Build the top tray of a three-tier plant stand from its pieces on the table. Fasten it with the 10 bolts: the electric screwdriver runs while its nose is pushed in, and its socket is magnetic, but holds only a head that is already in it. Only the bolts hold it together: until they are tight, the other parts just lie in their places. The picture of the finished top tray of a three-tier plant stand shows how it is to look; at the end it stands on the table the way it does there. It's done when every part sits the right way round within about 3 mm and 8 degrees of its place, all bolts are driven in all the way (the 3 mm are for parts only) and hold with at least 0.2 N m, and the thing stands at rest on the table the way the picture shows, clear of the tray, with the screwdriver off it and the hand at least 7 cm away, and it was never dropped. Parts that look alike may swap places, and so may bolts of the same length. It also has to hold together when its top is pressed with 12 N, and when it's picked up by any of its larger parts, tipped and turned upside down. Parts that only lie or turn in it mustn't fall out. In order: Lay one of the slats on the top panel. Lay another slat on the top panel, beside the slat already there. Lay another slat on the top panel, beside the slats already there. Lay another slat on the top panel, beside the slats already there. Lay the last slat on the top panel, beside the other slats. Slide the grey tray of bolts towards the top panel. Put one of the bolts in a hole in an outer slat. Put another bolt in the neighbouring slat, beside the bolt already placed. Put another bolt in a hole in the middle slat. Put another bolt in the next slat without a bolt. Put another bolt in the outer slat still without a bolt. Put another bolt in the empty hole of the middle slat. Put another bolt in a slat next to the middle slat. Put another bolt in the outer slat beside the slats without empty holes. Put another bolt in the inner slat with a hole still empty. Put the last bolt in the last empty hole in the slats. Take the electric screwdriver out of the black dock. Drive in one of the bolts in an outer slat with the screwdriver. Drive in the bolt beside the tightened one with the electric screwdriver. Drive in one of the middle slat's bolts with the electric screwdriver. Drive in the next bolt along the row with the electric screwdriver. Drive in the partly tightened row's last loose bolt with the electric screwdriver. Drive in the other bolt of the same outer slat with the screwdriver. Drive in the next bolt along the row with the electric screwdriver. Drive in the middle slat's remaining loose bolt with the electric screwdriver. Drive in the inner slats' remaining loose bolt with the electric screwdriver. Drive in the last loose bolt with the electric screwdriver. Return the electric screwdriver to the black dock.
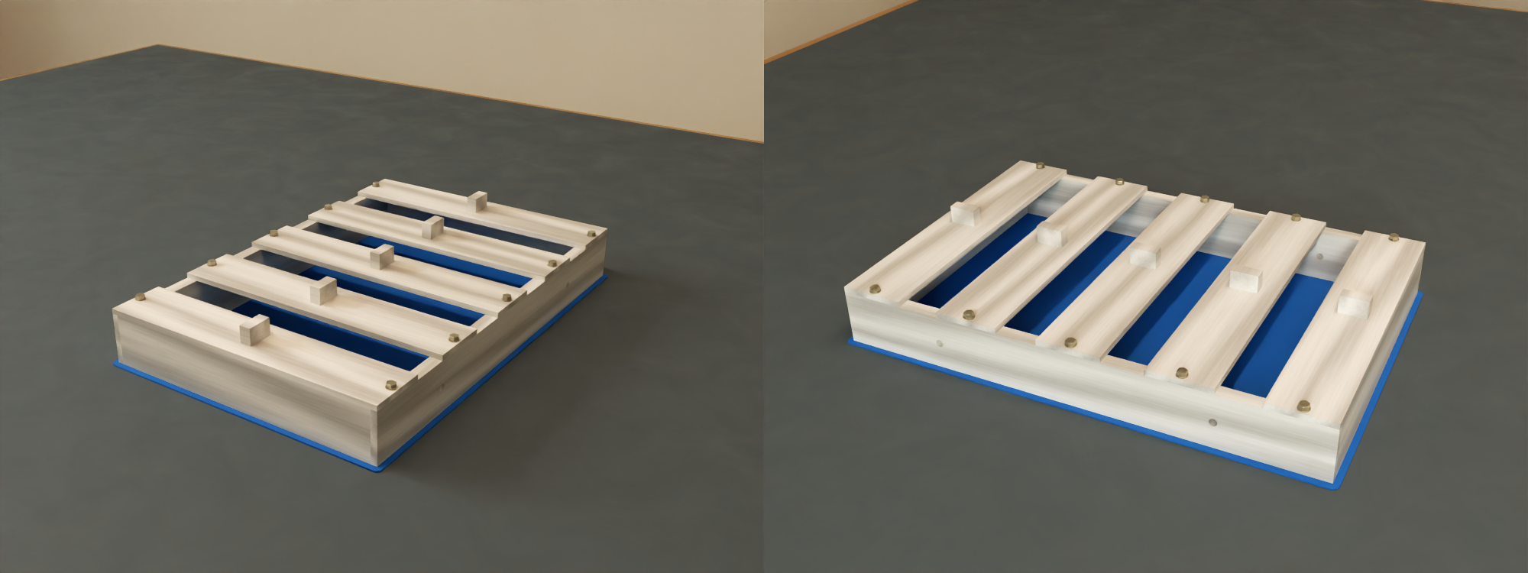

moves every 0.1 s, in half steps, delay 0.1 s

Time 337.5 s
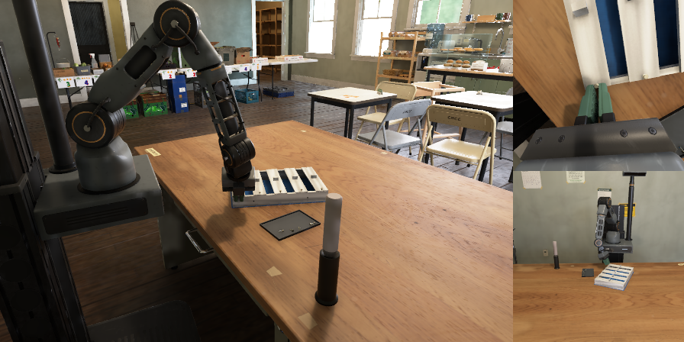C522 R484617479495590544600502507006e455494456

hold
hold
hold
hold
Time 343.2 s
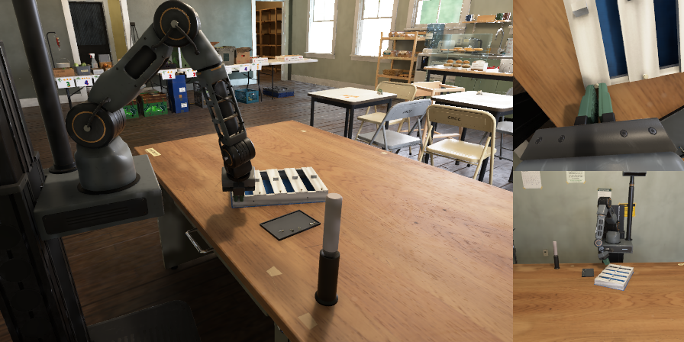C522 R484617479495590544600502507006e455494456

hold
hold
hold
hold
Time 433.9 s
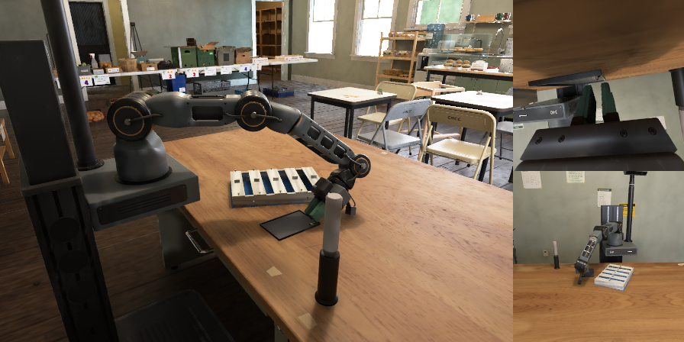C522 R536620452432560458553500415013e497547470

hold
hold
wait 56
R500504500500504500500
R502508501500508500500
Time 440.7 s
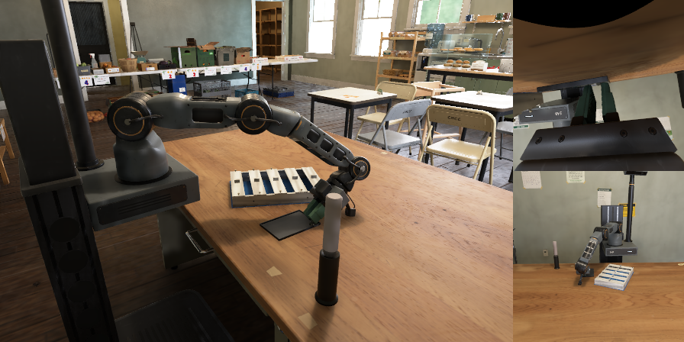C522 R535622454431560460550500414013e497549470

R499492506
R501484503500500500517
hold
hold
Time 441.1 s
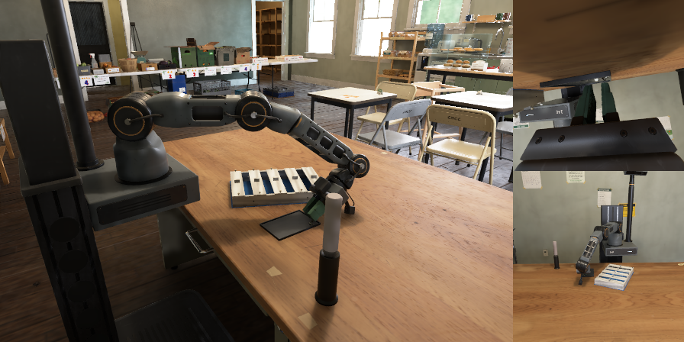C522 R535620455431560460550500414013e497547470

hold
hold
hold
hold
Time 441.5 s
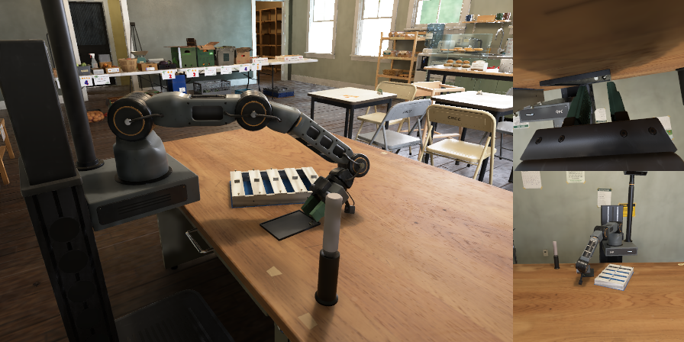C522 R535620455431560460550500414030e497547470

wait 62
R500496500500496500500
R500488500500490500500
R502492501500490500500
R502502501500492500500
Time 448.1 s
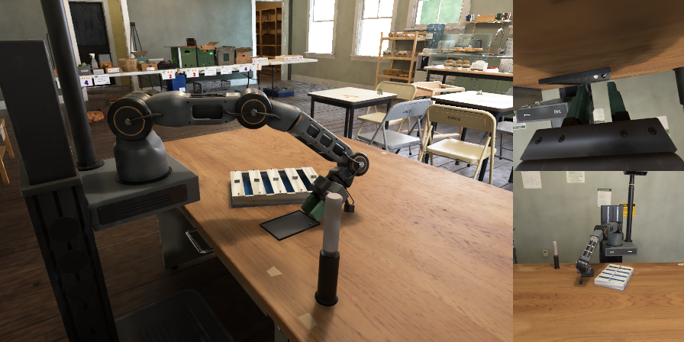C522 R535619455432560458553500415030e497545471

R500510500
hold
hold
hold
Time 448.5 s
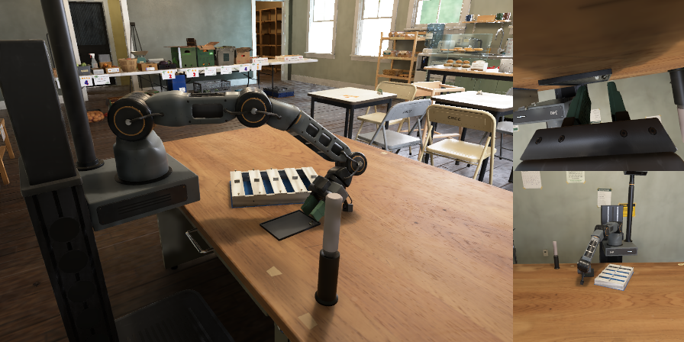C522 R535620455434560455556500417030e497545472

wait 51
R500500500500500500483
hold
hold
hold
hold
hold
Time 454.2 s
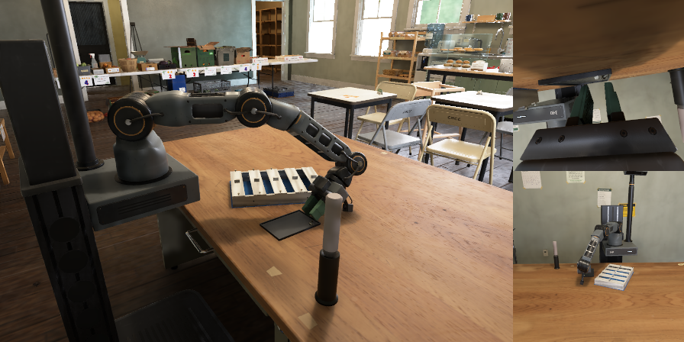C522 R535620455434560455556500417018e497545472

hold
R500504500
R501508498
R501512498
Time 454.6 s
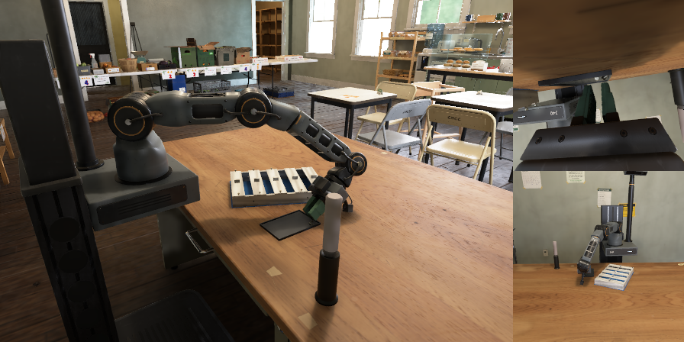C522 R535621455434560455556500417013e497546472

R499512497500498500500
R499510497
hold
R500502500
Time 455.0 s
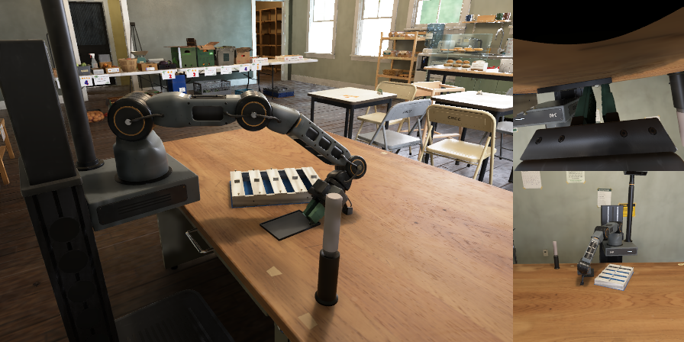C522 R535623454434560455557500418013e497548472

R500500500500500500487
hold
hold
hold
hold
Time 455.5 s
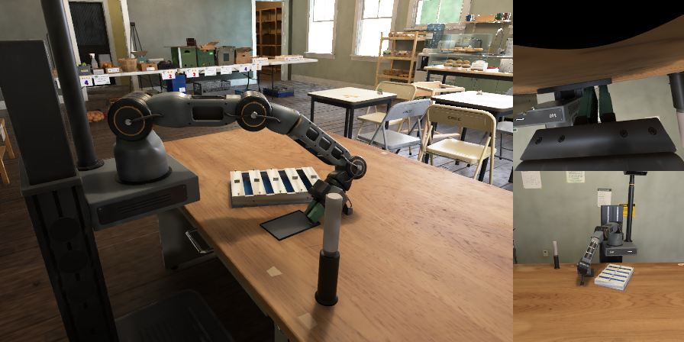C522 R535623454434560455557500418007e497548472

hold
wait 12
R499490502499502497500
R499470506497506494500
R497454526493514487500
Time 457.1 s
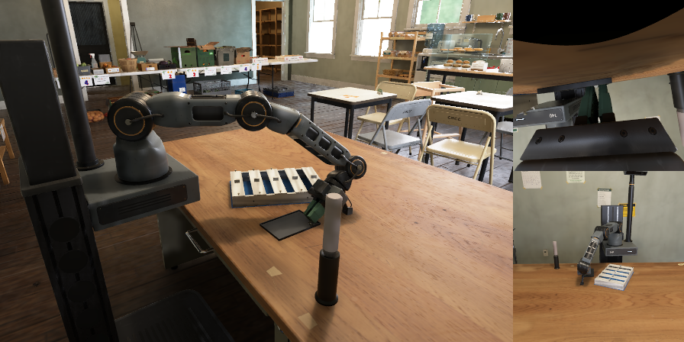C522 R535622454434560455556500417006e497546472

R494450559489528475500
R492454583486538464500
R490466591484542459500
R491478594482544458500
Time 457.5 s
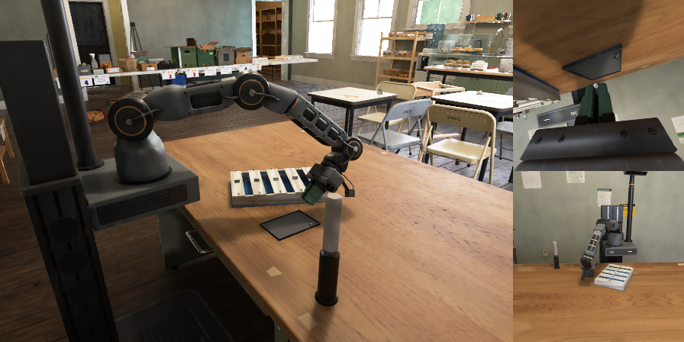C522 R534612465438569462539484409006e495532475

R492482592481546457500
R491484589482546458500
R489486588483546456500
R488488585483544456500
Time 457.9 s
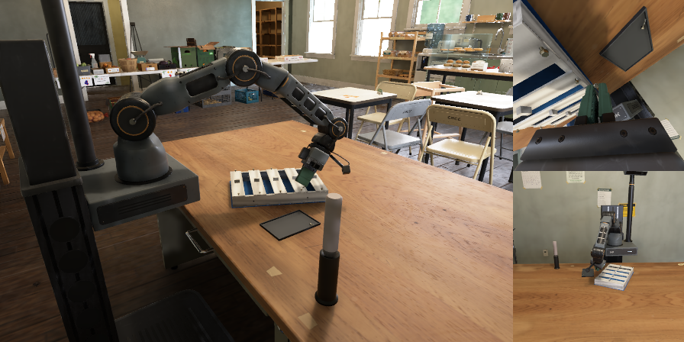C522 R532607488454584471493464407006e487516485

R491492585482544458500
R492494583482546458500
R493496581482544458500
R494496579482544458500
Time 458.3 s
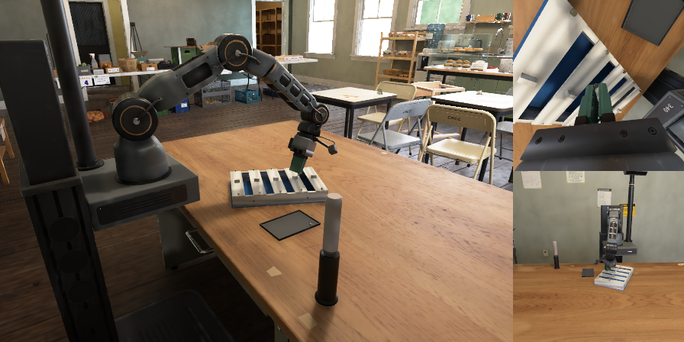C522 R530606504470591472456461419006e482510492

R496500580482542458500
R495504582483542461500
R494508584483542461500
R494516584485540462500
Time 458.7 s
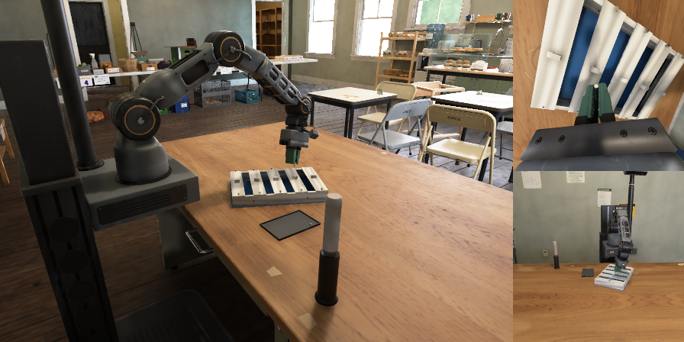C522 R529606522489594466423471444006e476509502

R493526581486536464500
R493532565489528471500
R496536539492518482500
R500532516498510492500
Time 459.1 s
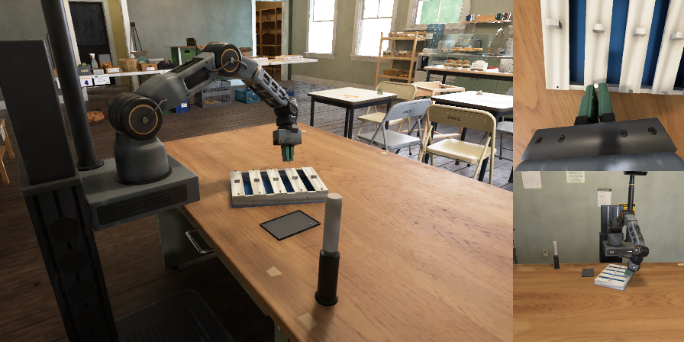C522 R527611539503590457406488469006e473518513

R502522504
R502512501501500498500
hold
hold
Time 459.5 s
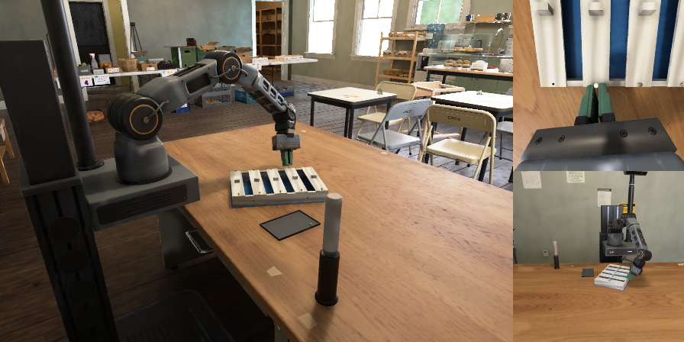C522 R527616541505590456404492473006e473523516

hold
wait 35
R500502500
hold
R500504500
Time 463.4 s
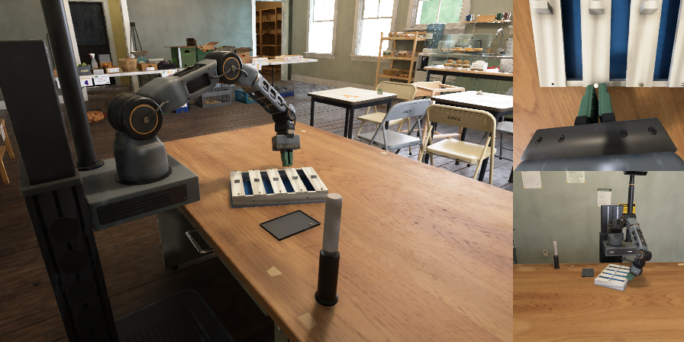C522 R527616541505590456404492473006e473523516

hold
R502502501
hold
hold
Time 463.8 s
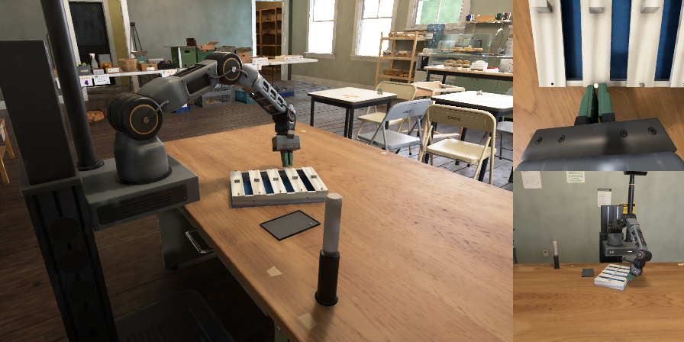C522 R527617541505590456404492473006e473524516

R498500499
hold
hold
hold
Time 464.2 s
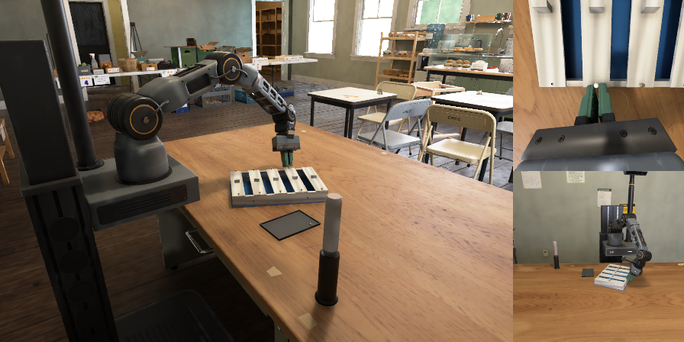C522 R527617541505590456404492473006e473524516

R501502498
R502502497
hold
R500502500
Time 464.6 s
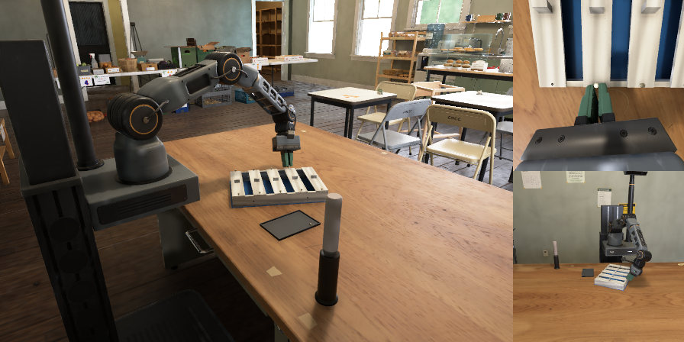C522 R527617541505590456404492473006e474524516

hold
hold
hold
hold
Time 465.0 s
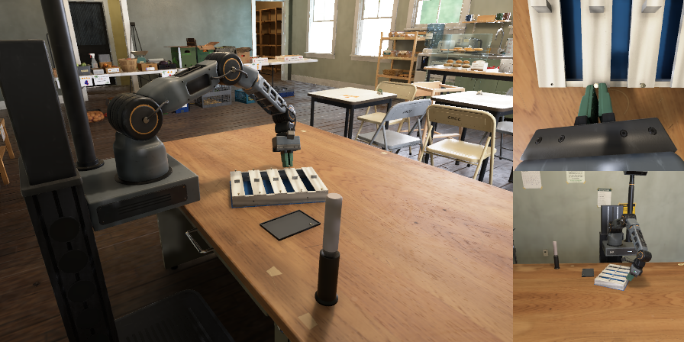C522 R527617541505590456404492473006e474524516

hold
hold
hold
hold
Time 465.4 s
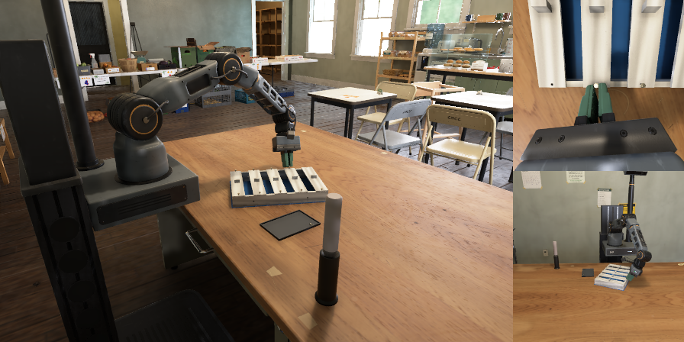C522 R527617541505590456404492473006e474524516

hold
hold
hold
hold
